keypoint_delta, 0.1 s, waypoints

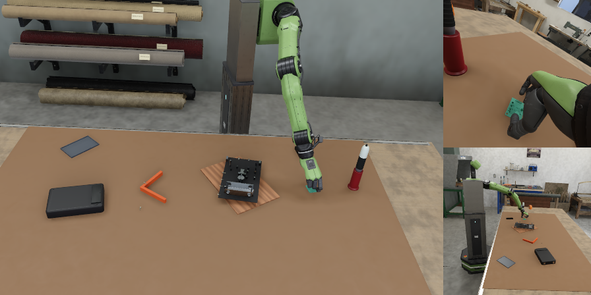R 448 1172 1311, 15 98 10, 24 7 -97, 30, tips 15 16 108, 16 79 108, 6 44 74, -10 40 66. Base. Camera 1953, 3 60 80, 100 -4 0

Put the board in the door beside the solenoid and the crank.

R501512507505503483502498492t500500500i500500500m500500500r500500500 B500500501
